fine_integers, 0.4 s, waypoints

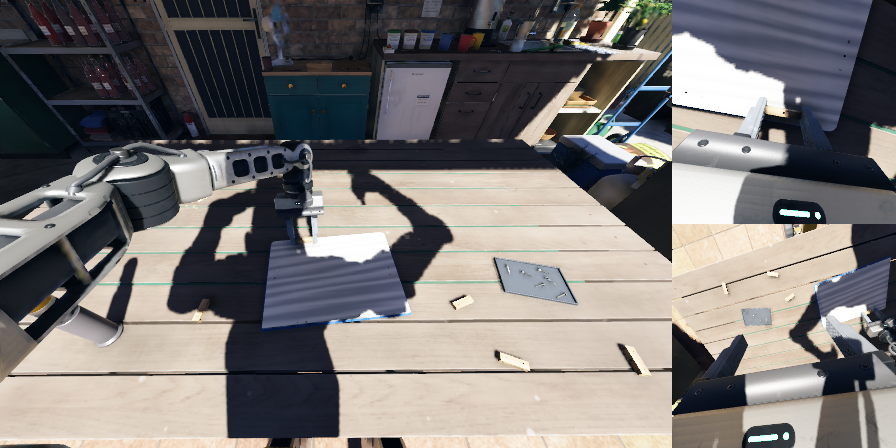R 281 -290 436, 0 0 -100, 0 100 0, 110. L 486 90 31, -38 -4 -92, -12 99 0, 46. Base. Head 1 47. Camera 120 1 483, 68 1 -73, 2 -100 0
28058,-28999,43627,-15,31373,-4,11000,48564,9017,3120,1625,-27456,262,4643,0,0,0,162,8209

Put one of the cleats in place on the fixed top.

28061,-28995,43628,-15,31373,-5,11000,48596,9061,2541,1634,-27457,264,3683,-1,2,0,161,8191
